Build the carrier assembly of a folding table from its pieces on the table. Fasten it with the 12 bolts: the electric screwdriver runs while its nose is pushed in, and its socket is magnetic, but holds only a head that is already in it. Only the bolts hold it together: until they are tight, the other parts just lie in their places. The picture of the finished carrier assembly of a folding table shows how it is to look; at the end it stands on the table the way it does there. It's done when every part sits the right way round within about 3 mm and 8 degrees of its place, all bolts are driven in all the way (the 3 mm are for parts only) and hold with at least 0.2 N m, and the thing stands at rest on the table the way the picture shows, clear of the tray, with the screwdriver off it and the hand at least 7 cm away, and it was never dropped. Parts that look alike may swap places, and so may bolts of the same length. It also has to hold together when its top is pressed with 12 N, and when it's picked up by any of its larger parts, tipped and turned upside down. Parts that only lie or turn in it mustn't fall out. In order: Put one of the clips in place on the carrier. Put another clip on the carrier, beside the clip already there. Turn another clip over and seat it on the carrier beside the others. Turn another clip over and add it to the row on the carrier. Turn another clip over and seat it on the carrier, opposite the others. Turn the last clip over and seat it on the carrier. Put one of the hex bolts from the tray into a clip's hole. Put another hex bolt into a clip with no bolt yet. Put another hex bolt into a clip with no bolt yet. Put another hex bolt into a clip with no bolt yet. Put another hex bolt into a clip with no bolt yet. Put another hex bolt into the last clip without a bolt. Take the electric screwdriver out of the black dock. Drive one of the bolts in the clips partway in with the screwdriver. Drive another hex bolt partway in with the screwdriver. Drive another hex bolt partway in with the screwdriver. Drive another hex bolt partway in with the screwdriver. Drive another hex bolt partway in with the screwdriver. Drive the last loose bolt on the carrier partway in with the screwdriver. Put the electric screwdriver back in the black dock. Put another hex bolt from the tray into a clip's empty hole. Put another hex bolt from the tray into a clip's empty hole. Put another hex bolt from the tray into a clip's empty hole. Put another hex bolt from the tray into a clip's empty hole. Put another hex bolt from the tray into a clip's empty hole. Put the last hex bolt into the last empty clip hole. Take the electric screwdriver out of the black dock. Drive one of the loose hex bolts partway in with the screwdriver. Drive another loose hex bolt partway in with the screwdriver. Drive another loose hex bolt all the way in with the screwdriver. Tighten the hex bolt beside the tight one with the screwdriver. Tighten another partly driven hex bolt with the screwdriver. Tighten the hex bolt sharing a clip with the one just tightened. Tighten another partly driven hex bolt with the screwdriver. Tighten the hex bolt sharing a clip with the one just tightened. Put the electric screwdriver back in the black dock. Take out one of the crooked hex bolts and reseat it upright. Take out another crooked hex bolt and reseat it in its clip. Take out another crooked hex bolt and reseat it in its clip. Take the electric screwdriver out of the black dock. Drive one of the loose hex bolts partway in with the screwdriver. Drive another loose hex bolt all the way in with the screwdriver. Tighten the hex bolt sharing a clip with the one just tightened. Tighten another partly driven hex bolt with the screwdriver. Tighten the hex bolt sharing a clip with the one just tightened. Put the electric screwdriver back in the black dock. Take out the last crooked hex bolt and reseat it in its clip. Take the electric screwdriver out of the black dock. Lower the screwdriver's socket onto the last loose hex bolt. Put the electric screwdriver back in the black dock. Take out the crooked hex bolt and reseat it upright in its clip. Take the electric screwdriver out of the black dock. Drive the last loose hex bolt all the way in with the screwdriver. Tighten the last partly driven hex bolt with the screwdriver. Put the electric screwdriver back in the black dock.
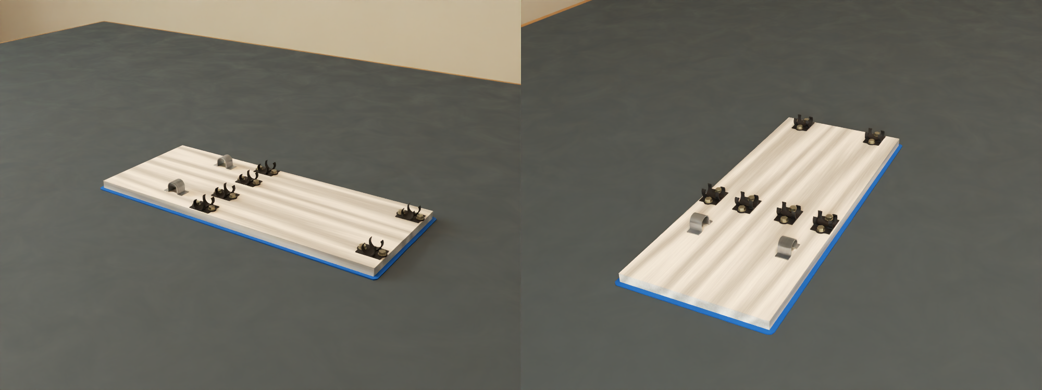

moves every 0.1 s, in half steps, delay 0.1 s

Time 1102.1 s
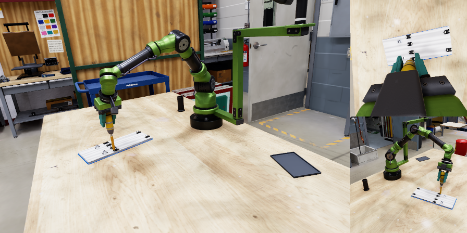C520 R419586484473590536578498562034e500510498

hold
hold
R502502499
R501502502
R500500503
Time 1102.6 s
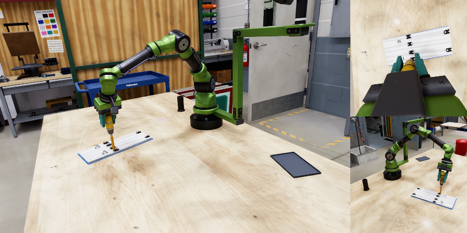C520 R419586484473590536578499562034e501510498

hold
R500498500499500498500
R500496500
hold
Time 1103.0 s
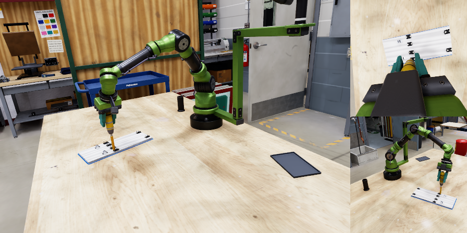C520 R419586485474590535578499562034e500509498

R498494501
R500492500
R500492500
R500494500
